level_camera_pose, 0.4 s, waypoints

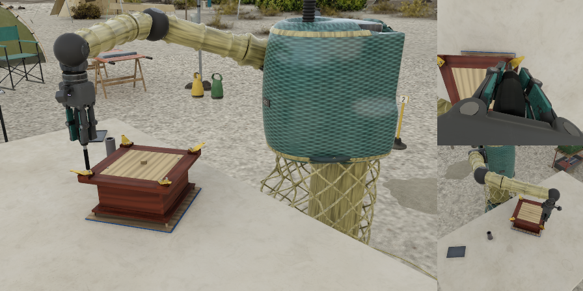R -384 385 1059, 0 100 -1, -86 0 50, 29. Base. Camera 661, 0 37 93, 100 1 0
R404596515500600499414500550029 B500500500

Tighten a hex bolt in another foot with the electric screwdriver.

R404598515500600499413500550000
